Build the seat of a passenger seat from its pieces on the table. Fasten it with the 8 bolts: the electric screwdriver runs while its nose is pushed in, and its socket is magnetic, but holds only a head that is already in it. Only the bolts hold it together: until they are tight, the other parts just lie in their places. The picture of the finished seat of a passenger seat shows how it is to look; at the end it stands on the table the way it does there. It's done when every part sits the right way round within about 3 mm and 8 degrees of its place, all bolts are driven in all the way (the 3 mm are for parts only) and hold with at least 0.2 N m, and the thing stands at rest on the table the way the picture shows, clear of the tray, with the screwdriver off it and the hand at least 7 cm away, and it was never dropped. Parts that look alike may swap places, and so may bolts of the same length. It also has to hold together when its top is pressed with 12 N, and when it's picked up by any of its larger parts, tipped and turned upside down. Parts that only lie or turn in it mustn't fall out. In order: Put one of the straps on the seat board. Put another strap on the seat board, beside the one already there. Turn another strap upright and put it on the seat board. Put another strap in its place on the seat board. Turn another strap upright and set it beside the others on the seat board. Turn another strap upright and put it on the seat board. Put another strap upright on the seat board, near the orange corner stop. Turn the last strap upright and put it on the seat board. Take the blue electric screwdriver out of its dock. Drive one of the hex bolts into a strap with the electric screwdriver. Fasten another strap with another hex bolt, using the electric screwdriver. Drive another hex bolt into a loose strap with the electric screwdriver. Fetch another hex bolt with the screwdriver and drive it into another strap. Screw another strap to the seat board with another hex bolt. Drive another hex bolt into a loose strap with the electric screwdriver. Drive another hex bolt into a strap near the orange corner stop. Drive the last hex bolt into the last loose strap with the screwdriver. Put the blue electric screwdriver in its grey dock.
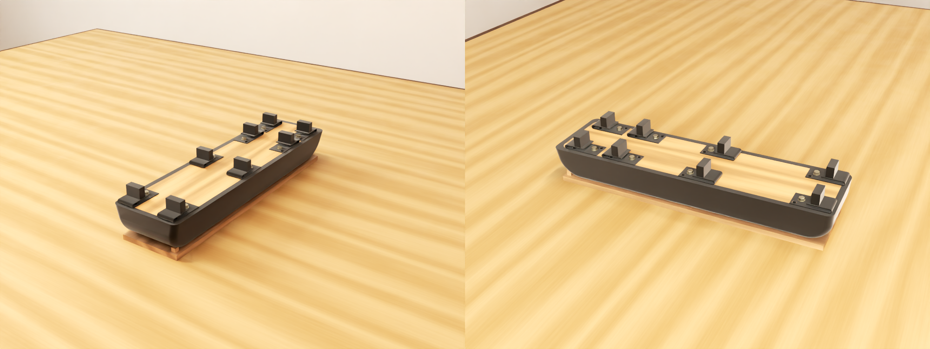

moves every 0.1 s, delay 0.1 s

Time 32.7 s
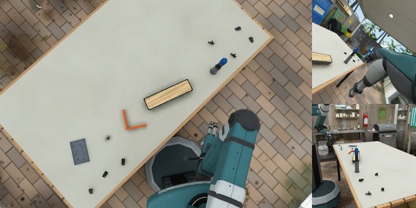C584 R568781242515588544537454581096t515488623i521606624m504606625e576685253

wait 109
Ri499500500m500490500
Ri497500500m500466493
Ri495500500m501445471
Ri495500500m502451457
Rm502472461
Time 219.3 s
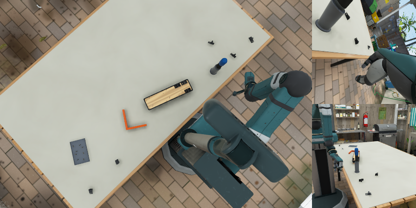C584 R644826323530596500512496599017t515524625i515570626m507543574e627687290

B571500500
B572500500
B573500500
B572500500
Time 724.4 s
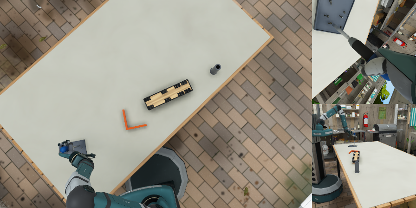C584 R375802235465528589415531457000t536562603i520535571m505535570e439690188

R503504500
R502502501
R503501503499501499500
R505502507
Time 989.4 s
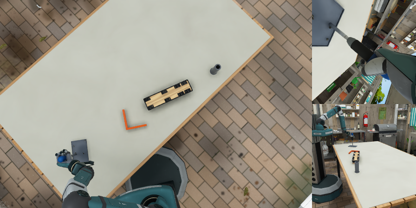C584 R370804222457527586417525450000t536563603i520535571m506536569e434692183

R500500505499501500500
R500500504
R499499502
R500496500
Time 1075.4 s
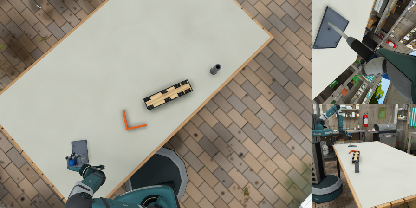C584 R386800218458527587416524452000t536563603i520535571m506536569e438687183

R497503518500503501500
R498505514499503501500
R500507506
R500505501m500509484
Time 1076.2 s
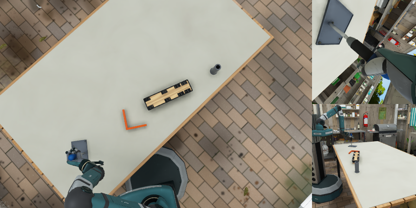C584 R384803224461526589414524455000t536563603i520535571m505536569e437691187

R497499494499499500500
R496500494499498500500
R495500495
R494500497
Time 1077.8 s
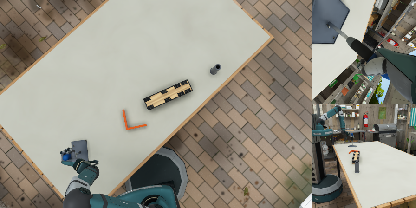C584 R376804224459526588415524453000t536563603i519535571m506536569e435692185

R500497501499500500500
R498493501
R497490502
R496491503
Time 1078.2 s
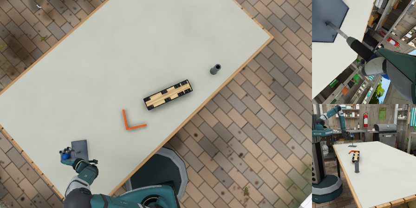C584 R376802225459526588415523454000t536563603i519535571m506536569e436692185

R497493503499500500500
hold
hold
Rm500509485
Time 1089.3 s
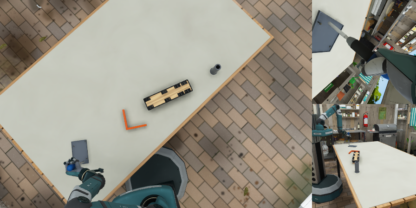C584 R383799211453526585418523448000t536563603i519535571m505536569e437687180

hold
R502500502499501500500
R505502506499502500500
R507505509500502499500
R507507510500502499500
R504507507500502500500
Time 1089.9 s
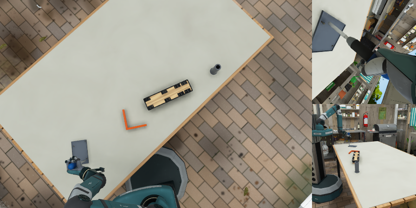C584 R385800213455526586417523449000t536563603i519535571m505536569e437688181

R502505503
R501503499
R500502497m501509485
R499501494500499500500
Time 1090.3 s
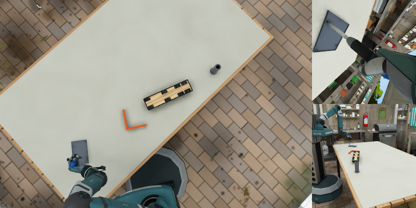C584 R386803215457526586416523451000t536563603i519535571m505536569e436690183

R498501490500498500500
R498500488500497500500
R498500488500497500500
R498501490i502510487
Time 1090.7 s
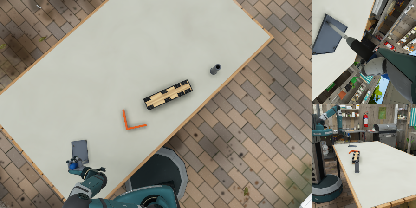C584 R385803212454526585418523448000t536563603i519535571m505536569e435690181

R498501493500498500500
R498500495
R499500496
R500499498
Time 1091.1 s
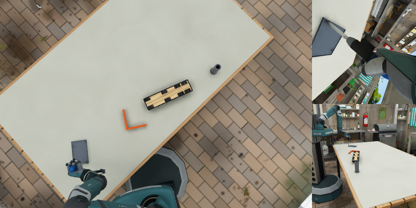C584 R384803208452526584419524446000t536563603i520535571m505536569e434690179

R500497499
R497494501499500498500
R493493502497500495500
R488495505495500490500
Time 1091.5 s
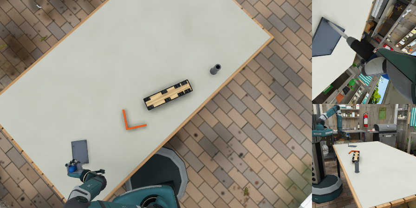C584 R384802208452526584420525446000t536563603i520535571m506536569e435688179

R483499508494500486500
R480502510493500483500
R479504509492500482500
R479507508492500481500
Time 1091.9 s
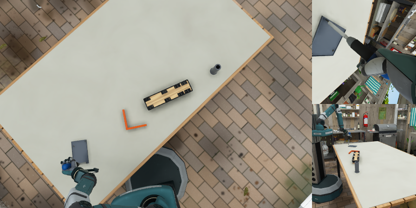C584 R377802212458540582425536444000t536563603i520535571m506536569e440682177

R479512507492500481500
R478516507492500482500
R477517508492500482500
R478519508492500481500
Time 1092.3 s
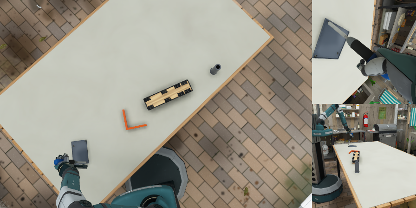C584 R369808216472558577436548440000t536563603i520535571m506536569e439684178

R478521508492500481500
R478524507492500482500
R479528507492500482500
R479530507492500482500
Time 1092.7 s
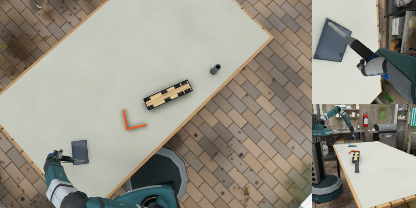C584 R360818221489571570451557434000t536563603i520535571m506536569e431697182

R479530507492500483500
R482524506494500487500m500509485
R488515504496500492500
R493506502498500496500
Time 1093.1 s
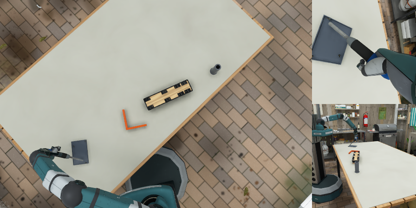C584 R352831224508578562466560428000t536563603i520535571m506536569e422721186

hold
hold
R500499499
hold
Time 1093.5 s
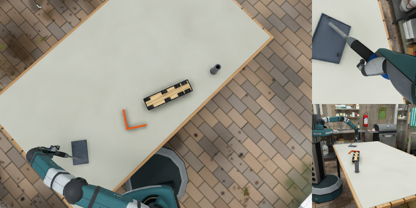C584 R351833224511579561468560427000t536563603i520535571m505536569e421728186

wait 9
Rm501509485
hold
hold
hold
hold
hold
Ri501511487
hold
hold
hold
Rm500509485
hold
hold
hold
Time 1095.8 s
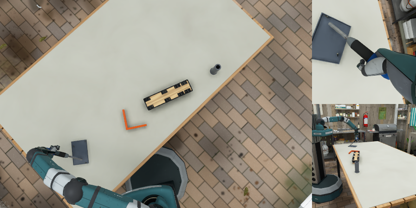C584 R351833224510579561468560427000t536563603i520535571m505536569e421728186

hold
hold
Ri502510487
hold
hold
Rm501509485
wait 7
R502499495499499499500
R503498490499498498500
R504500487499498498500
R504503486499498499500
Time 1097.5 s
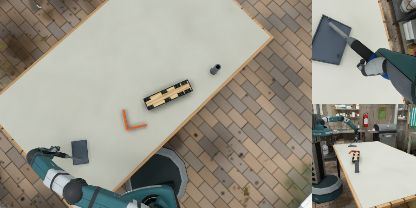C584 R351833223510579561469560427000t536563603i520535571m506536569e421727185

R504506490
R503506496m500509485
R503505498499500499500
R504502498
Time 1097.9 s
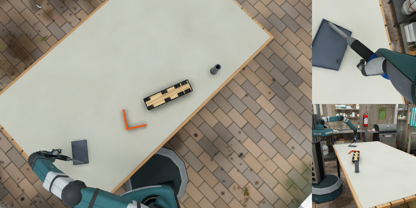C584 R353835219510579561471561426000t536563603i520535571m506536569e421726184

R504501498499499499500
R502501497499498498500
R501503496498498497500
R499504496498497497500
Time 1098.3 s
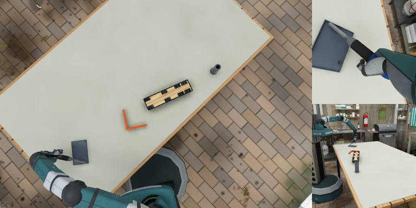C584 R354837218510579560473561425000t536563603i520535571m505536569e420726184

R498504496498497496500
R498504495498497496500
R499503496499498497500
R500502498499498498500
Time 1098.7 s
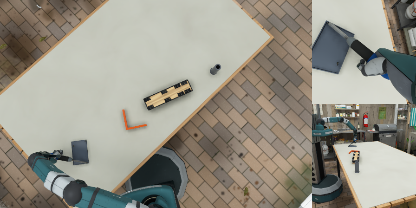C584 R353839217512580559480560423000t536563603i520535571m505536569e419731183

R501501498
R503501497
R504501497m501509485
R505502498
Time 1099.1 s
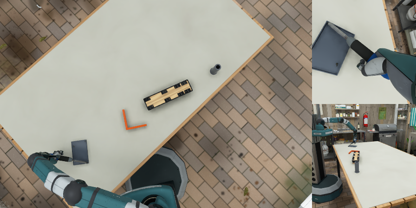C584 R354840216512580559482560422000t536563603i520535571m505536569e419733183

R505502498
R505502498
hold
R504502499
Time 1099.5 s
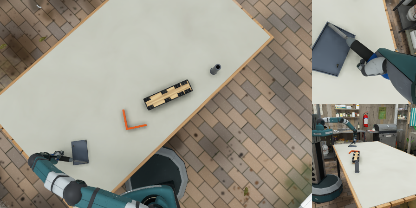C584 R354841215513580559482560422000t536563603i520535571m505536569e419732183

hold
R504501499
hold
R503500499
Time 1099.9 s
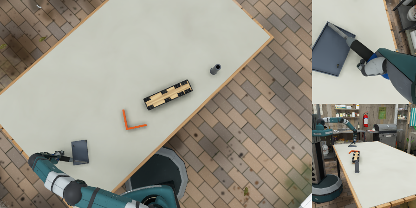C584 R355841215513580559482560422000t536563603i520535571m505536569e419732183

R501499500
R499498500
R498497501
R497497501
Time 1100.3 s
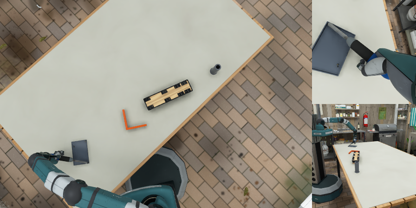C584 R354841215513580559483560422000t536563603i520535571m505536569e419733183

R497497501
R498497501
R497494502
R495489503500500502500
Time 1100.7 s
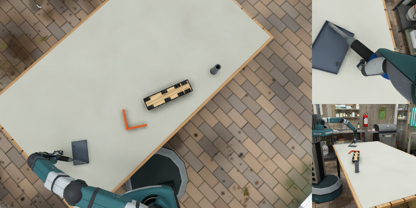C584 R353840216512580559482560422000t536563603i520535571m506536569e419733183

R493485506501500503500
R491483508501501505500
R491485508501501504500i501510486
R493489507501500503500
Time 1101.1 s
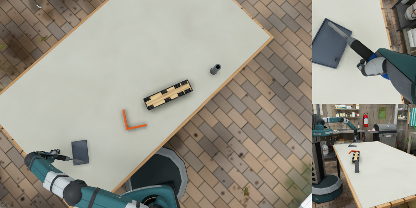C584 R350834219509579560479561423000t536563603i520535571m506536569e420730183

R495493504
R498496501500500501500
hold
hold
